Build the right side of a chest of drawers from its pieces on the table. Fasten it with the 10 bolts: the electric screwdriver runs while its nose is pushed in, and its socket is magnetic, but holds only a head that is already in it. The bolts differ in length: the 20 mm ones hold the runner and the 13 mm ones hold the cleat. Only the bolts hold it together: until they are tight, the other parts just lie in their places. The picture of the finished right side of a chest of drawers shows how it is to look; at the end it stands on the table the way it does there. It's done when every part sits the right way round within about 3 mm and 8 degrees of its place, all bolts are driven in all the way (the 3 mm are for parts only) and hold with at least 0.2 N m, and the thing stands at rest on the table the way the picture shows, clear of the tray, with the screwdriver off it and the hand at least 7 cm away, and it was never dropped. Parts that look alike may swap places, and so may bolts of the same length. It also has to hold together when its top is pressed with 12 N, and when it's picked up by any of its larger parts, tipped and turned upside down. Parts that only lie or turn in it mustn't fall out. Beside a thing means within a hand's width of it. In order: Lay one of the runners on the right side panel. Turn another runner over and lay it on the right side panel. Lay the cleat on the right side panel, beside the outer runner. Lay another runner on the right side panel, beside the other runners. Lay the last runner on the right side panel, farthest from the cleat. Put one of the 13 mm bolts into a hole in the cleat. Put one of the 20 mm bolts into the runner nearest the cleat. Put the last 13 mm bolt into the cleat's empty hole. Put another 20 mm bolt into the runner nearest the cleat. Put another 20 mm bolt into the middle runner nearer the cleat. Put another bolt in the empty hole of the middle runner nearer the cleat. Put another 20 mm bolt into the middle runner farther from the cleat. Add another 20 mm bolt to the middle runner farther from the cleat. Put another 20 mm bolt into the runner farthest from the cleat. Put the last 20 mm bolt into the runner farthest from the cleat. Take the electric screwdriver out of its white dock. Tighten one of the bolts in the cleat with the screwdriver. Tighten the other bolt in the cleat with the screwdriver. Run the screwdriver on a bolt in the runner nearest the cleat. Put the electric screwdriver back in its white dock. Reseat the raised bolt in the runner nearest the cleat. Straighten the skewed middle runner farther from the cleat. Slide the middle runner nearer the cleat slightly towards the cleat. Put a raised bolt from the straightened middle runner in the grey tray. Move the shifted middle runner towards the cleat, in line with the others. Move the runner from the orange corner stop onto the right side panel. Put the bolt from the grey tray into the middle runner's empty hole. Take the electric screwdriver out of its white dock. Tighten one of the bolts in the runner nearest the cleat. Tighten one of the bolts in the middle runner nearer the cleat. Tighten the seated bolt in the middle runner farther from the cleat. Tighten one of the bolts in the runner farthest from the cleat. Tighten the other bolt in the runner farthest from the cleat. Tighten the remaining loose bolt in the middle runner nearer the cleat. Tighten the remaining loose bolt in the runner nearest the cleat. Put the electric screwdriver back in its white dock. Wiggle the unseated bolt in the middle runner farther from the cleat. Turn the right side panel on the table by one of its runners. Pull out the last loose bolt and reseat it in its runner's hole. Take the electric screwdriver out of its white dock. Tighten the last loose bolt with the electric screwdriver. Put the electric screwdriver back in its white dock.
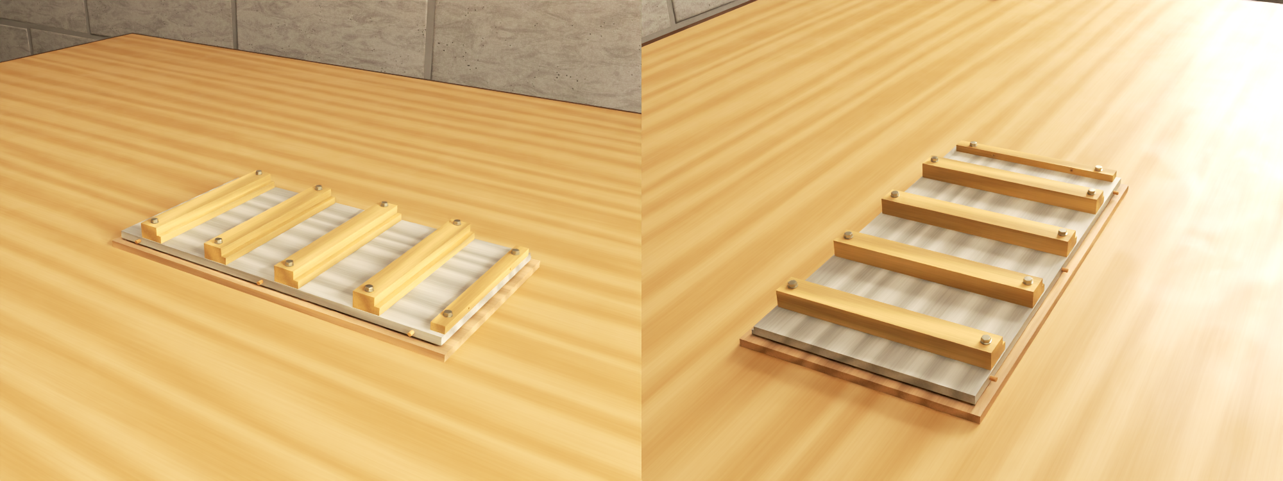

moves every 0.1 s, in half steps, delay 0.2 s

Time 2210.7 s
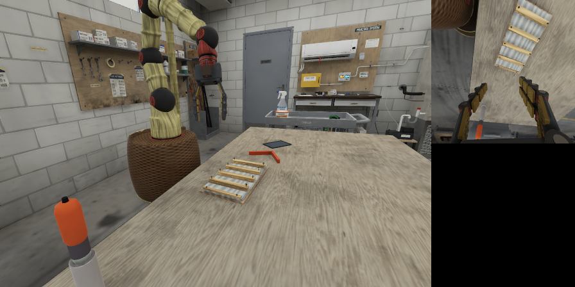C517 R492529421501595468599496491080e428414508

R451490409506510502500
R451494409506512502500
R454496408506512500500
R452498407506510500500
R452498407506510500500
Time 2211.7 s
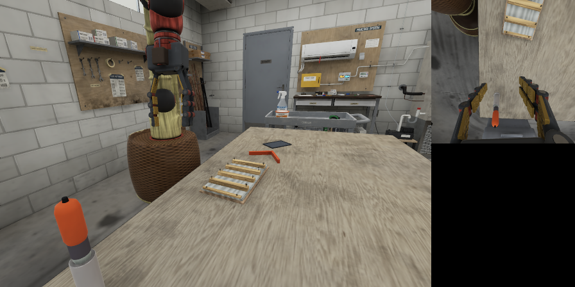C517 R468525372498599483596497472080e439418476

R453500409504512500500
R452500413505512498500
R454500414505510498500
R454502412505510498500
R455504410505510498500
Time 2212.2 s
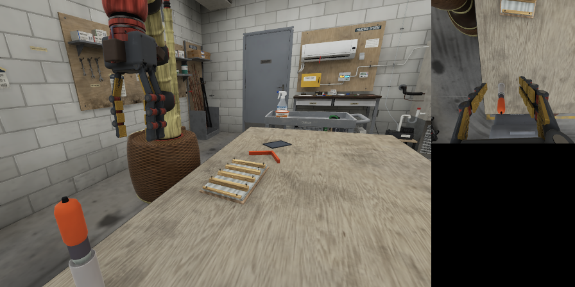C517 R456525347498600490593498463080e439427452

R454506412504508500500
R459508418504508500500
R466512431503508499500
R472516451503506499500
R481514471
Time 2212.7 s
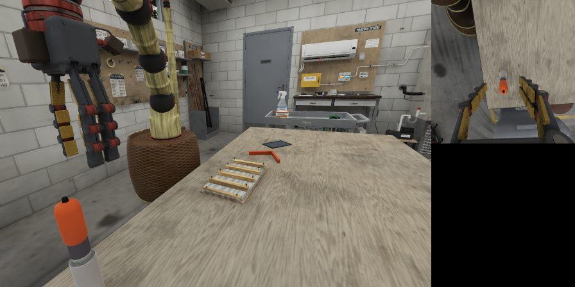C517 R444527323500600497589499455080e436444428

R492512488498502499500
R498506499
R500502504
hold
hold
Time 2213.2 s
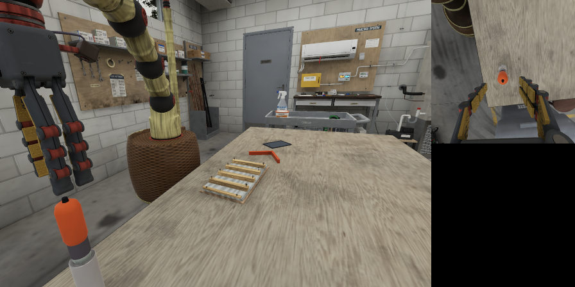C517 R440532315500600499588499452080e434452420

hold
hold
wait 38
R499498504500500500492
R498504506
R498512506500500500484
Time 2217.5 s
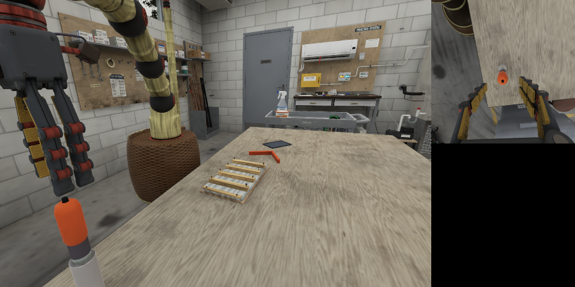C517 R440532315500600498588499452080e434452420

R499522504
R499530504500500500478
R500540504
R500544504500500500485
R500546504
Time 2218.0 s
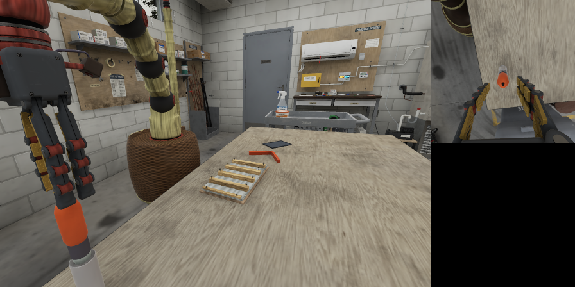C517 R440538315500600499588499452063e434453419

R499546502
R499544504
R497540503
R499530504
R499522504
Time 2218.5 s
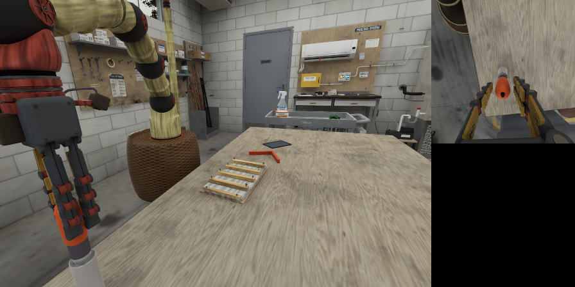C517 R440552315500600499588499452053e434457417

R499512504
R499504504
hold
hold
R499496504498500499460
